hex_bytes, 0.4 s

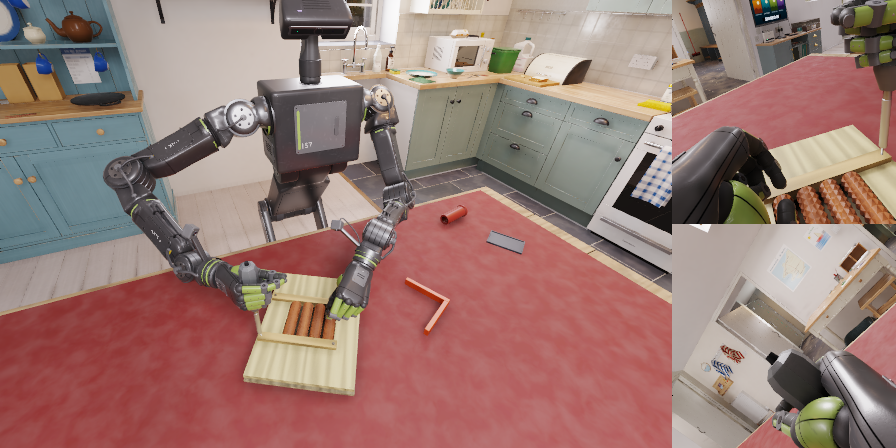R -99 460 454, 98 -7 18, 18 -9 -98, 0, tips 15 51 123, 16 60 124, 6 43 78, -10 38 74, -22 36 71. L -2 602 478, -50 86 -14, 8 21 97, 3, tips 17 -34 107, 18 -60 108, 7 -43 75, -10 -40 66, -21 -39 59. Base. Camera 681, 2 58 81, 100 -3 0

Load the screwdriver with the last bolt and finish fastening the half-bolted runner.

7E87E77F8800800800FEE800800800800800800800800800800800800800800800800800800800800800F7C800800800800800800800800800800800800800800800800800800
